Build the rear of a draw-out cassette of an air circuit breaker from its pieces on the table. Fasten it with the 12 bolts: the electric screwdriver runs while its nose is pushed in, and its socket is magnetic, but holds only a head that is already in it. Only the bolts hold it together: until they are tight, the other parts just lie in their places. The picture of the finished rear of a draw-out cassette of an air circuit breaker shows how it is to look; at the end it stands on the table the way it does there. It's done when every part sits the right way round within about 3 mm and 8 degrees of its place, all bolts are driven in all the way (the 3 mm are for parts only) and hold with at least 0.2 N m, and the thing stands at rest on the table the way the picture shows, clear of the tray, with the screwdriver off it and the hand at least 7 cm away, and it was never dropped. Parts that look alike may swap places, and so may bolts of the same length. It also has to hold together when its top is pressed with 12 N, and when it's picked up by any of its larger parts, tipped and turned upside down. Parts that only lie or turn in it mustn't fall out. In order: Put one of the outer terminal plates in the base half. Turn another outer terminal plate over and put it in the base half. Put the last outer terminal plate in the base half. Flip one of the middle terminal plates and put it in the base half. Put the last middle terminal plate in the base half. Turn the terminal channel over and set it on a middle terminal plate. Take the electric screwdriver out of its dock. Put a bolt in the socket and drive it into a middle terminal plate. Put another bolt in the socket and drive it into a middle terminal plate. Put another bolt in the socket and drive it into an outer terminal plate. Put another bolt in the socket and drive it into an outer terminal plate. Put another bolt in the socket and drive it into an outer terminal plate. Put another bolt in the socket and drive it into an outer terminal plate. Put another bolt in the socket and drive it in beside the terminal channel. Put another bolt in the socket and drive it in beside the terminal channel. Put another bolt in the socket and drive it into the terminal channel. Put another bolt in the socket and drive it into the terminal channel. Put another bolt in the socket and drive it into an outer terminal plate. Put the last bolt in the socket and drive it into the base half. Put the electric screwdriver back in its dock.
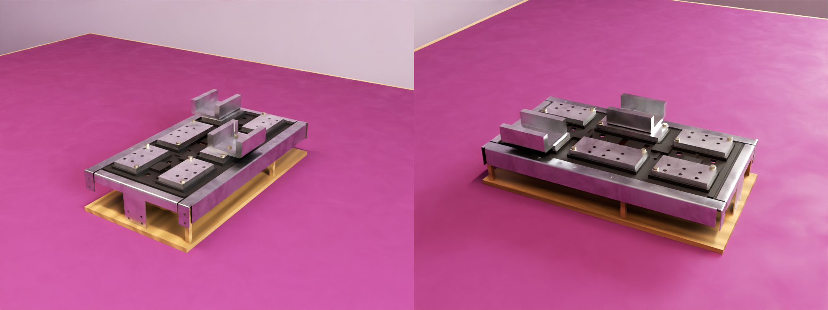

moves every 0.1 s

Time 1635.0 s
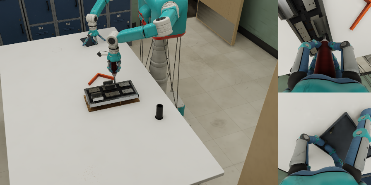C538 R410807813502600495451505587004t500491608i593500611m500508608r408500612e441725874 L463762649498600500428499569026t500521622i520500622m500481622r481500622e532687641

R499500502i495500504r504500503 Li462493470m499539469r538493470
Rt500496504i504500497m500505505r495500496 Li462493470m499539469r538493470
Rt500495504i503500497r495500496 Li462493470m499539469r538493470
Ri504500496m500507505r494500495 Li462493470m499539469r538493470
Rt500497503i502500498r498500498 Li462493470m499539469r538493470
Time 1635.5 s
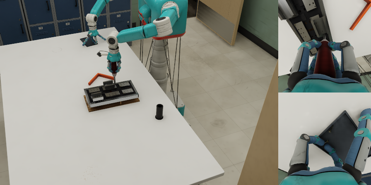C538 R410807813502600495451505587005t500490610i595500609m500509609r404500609e441725874 L463762649498600500428499569026t500521622i520500622m500481622r481500622e532687641

Rt500497502m500504502 Li462493470m499539469r538493470
Rm500504503 Li462493470m499539469r538493470
Rt500497502m500504503 Li462493470m499539469r538493470
Rm500504503r498500498 Li462493470m499539469r538493470
R501501499m500505503 Li462493470m499539469r538493470
R501502499t500497502 Li462493470m499539469r538493470
Rt500497503 Li462493470m499539469r538493470
Rm500505504 Li462493470m499539469r538493470
Rt500496503 Li462493470m499539469r538493470
Rt500496503m500506504 Li462493470m499539469r538493470
Li462493470m499539469r538493470
Li462493470m499539469r538493470
Rt500495503m500506504 Li462493470r538493470
Li462493470r538493470
Rm500506505 Li462493470r538493470
Rm500506505 Li462493470r538493470
Rt500496503 Li462493470r538493470
Li462493470r538493470
Rt500496503 Li462493470r538493470
Rm500507505 Li462493470r538493470
Li462493470r538493470
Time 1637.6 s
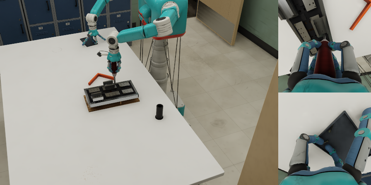C538 R410807813502600495451505587009t500488611i596500608m500511611r405500610e441725874 L463762649498600500428498569026t500521622i520500622m500481622r481500622e532687641

Li462493470r538493470
Li462493470r538493470
Li462493470r538493470
Li462493470r538493470
Li462493470r538493470
Li462493470r538493470
Rm500507505 Li462493470r538493470
Li462493470r538493470
Rt500497503 Li462493470r538493470
Li462493470r538493470
Li462493470r538493470
Li462493470r538493470
Rm500507505 Li462493470r538493470
Li462493470r538493470
Li462493470r538493470
Li462493470r538493470
Li462493470r538493470
Rm500508505 Li462493470r538493470
Li462493470r538493470
R501502500 Li462493470r538493470
R501501500 Li462493470r538493470
R500500499t500497502 Li462493470r538493470
R499500499 Li462493470r538493470
R499500499t500498501m500506504 Li462493470r538493470
Rt500499500 Li462493470r538493470
Rm500504503 Li462493470r538493470
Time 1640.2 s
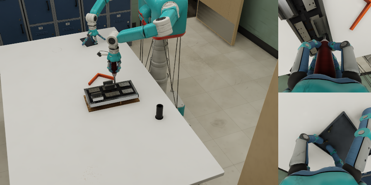C538 R410806813502600496451505587013t500488612i596500608m500514612r405500610e441725874 L463762649498600500428498569026t500521622i520500622m500481622r481500622e532687641

Li462493470r538493470
Rt500500499m500503502 Li462493470r538493470
Rt500501499 Li462493470r538493470
R500500499t500502499m500502502 Li462493470r538493470
Li462493470r538493470
R500501499m500501502 Li462493470r538493470
Li462493470r538493470
R500502499 Li462493470r538493470
Rm500501501 Li462493470r538493470
Rm500501501 Li462493470r538493470
Li462493470r538493470
Li462493470r538493470
Rm500501502 Li462493470r538493470
Li462493470r538493470
Re501506501 Li462493470r538493470
Li462493470r538493470
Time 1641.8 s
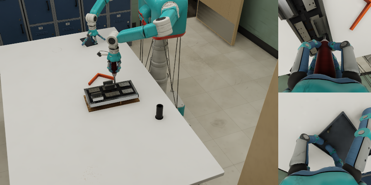C538 R409807813502600496451505587010t500488611i596500608m500512611r405500609e441726874 L463762649498600500428498569026t500521622i520500622m500481622r481500622e532687641

Rt500501500m500500502r499500499 Li462493470r538493470
Rt500505500m500495501 Li462493470r538493469
Rt500505500m500495500 Li462493470r538493470
Rt500505500m500495500 Li462493470r538493470
R501501499t500505500m500495500 Li462493470r538493470
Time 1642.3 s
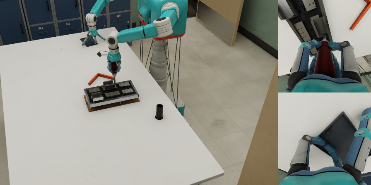C538 R409807813502600495451505587000t500493611i596500608m500506611r405500610e441726874 L463762649498600500428499569026t500521622i520500622m500481622r481500622e532687641

R501499499t500503498i499500501m500495497r499500499 Li462493470r538493470
R501500500t500503497i497500503r501500500 Li462493470m499539468r538493469
R501502500m500495496 Li462493470r538493470
R501504499i496500503m500495496 Li462493470m499539469r538493470
Ri498500502r499500499 Li462493470r538493470
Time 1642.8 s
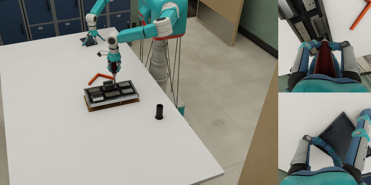C538 R409807813502600495451505587000t500494610i593500611m500506610r409500613e441726874 L463762649498600500428498569026t500521622i520500622m500481622r481500622e532687641

Ri498500502 Li462493470r538493470
Rt500504498i497500502m500494496r499500499 L501506499i462493470r538493470
Ri499500501m500493496 Li462493470r538493470
Rt500505497m500492495 Li462493470r538493470
Ri498500501m500491494r499500499 Li462493470r538493470
R501501500t500506496i499500500m500490494 L501506500i462493470r538493470
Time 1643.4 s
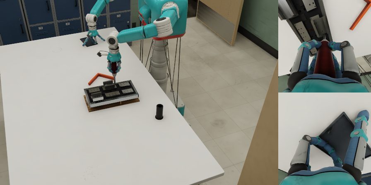C538 R409807813502600495451505587000t500494610i590500613m500506610r409500613e441726874 L463762649498600500428498569026t500521622i520500622m500481622r481500622e532687641

R501499500i499500500m500490493 Li462493470r538493470
R500496499t500507495i496500502m500489492r499500500 Li462493470r538493470
R500492499t500508494m500488491 Li462493470r538493470
R500491499i498500502m500487490 Li462493470r538493470
R500492499i499500501m500487489r501500501 Li462493470r538493470
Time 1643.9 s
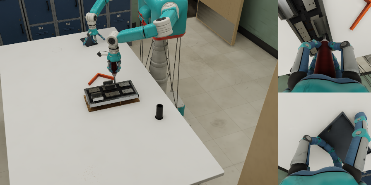C538 R410805813502600495451505587000t500495610i587500615m500505610r409500613e441725874 L463762649498600500428498569026t500521622i520500622m500481622r481500622e532687641

R500495499t500509493i498500502m500486488r503500502 Li462493470r538493470
Rt500509492i497500502m500485487 Li462493470r538493470
Rt500510492i497500502m500485486r502500501 Li462493470r538493470
Rt500510491i497500502m500484485r502500501 Li462493470r538493470
Rm500483484r503500502 Li462493470r538493470
Rt500511491i498500501r504500503 Li462493470r538493470
Rt500511490i498500501m500482483r504500503 Li462493470r538493470
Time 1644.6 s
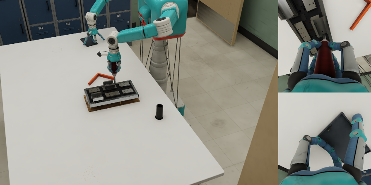C538 R409804813502600495451505587000t500495610i583500618m500506610r415500617e441725875 L463762649498600500428498569026t500521622i520500622m500481622r481500622e532687641

Rt500512490m500481482 Li462493470r538493470
R500498500t500512489i498500501m500481481r501500500 Li462493470r538493470
Rm500480480r499500499 Li462493470r538493470
Rt500513488i498500501m500479479r500500499 Li462493470r538493470
Ri498500501m500479478r503500501 Li462493470r538493470
Rt500514487m500478477r504500502 Li462493470r538493470
Ri498500501m500478476r504500502 Li462493470r538493470
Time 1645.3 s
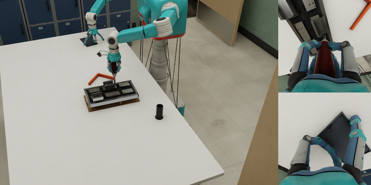C538 R409804813502600495451505587000t500495610i580500620m500506610r420500619e441725875 L463762649498600500428498569026t500521622i520500622m500481622r481500622e532687641

Rt500515486 Li462493470r538493470
Ri498500501m500477475r502500501 Li462493470r538493470
Rt500515485i498500501m500476473r502500501 Li462493470r538493470
Ri498500501r502500501 Li462493470r538493470
Ri498500501m500476472r502500501 Li462493470r538493470
Rr502500501 Li462493470r538493470
Ri498500501 Li462493470r538493470
Li462493470r538493470
Li462493470r538493470
Ri498500501 Li462493470r538493470
Li462493470r538493470
Li462493470r538493470
Li462493470r538493470
Li462493470r538493470
Li462493470r538493470
Li462493470r538493470
Li462493470r538493470
Li462493470r538493470
Li462493470r538493470
Li462493470r538493470
Li462493470r538493470
Li462493470r538493470
Li462493470r538493470
Rm500476471 Li462493470r538493470
Li462493470r538493470
Li462493470r538493470
Li462494470r538493470
Li462494470r538493470
Li462494470r538493470
Li462494470r538493470
Rt500515486 Li462494470r538493470
Li462494470r538493470
Li462494470r538493470
L501505499i462494470r538493470
L501502499i462494470r538493470
L501499500i462494470r538493470
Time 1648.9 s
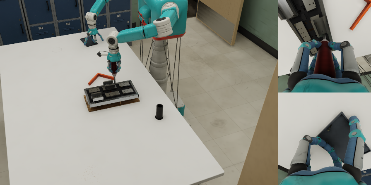C538 R409804813502600495451505587000t500495610i578500621m500506610r424500622e441725875 L463762649498600500428499569026t500521622i520500622m500481622r481500622e532687641

L501494500i462494470m500539468r538494470
L501488500i462494470r538494470
L501484499i462494470m500540467r538494470
Ri498500501 L500479499i462494470r538494469
L500483500i462494470m500539468r538494470
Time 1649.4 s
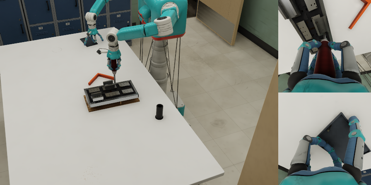C538 R409804813502600495451505587000t500495610i577500621m500506610r424500622e441725875 L463757649499600501428499569026t500521622i520500622m500481622r481500622e534685641

L500488501i462494470r538494470
L500492501i462494470r538494470
Li462494469m500539467r538494469
Rm500476470 Li462494469r538494469
Li462494470r538494470
Li462494470r538494470
